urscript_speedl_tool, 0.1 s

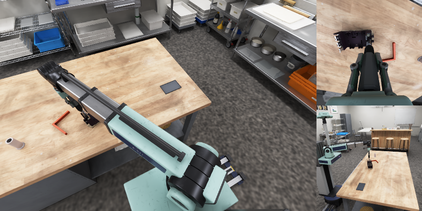R -462 665 489, 1 100 0, -68 0 -74, 29. Base. Camera 899, 0 82 58, 100 0 0

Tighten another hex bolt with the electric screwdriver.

speedl(in_tool([0.000, 0.000, 0.000, 0.00, 0.00, 0.00]), a=5)
rq_move(255)
set_base([0.000, 0.000, 0.00])
